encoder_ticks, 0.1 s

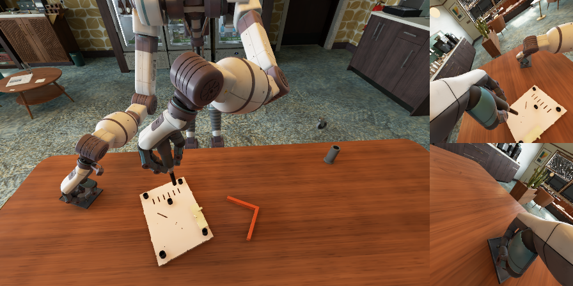R joints 22 11 10 91 -20 -81 51, 649 -489 770, 1 0 -100, 46 -89 0, 0, tips 25 49 132, 28 67 135, 9 55 82. L joints 68 11 -42 80 61 -88 -28, 752 -77 1085, 1 9 -100, -26 96 9, 19, tips 21 -38 152, 34 -80 154, 9 -75 155. Torso joints 555. Base. Camera 1112 38 1487, -73 3 -68, 5 100 -2
2297,2179,2163,3084,1824,1128,2629,0,25,49,132,28,67,135,9,55,82,2821,2178,1565,2961,2743,1046,1725,19,21,-38,152,34,-80,154,9,-75,155,555,0,0,2048

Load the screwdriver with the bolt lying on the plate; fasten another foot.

2295,2185,2157,3086,1832,1122,2634,0,24,52,131,28,65,134,9,55,82,2821,2178,1565,2961,2743,1045,1725,3,26,-69,140,30,-56,144,9,-68,152,555,0,0,2048
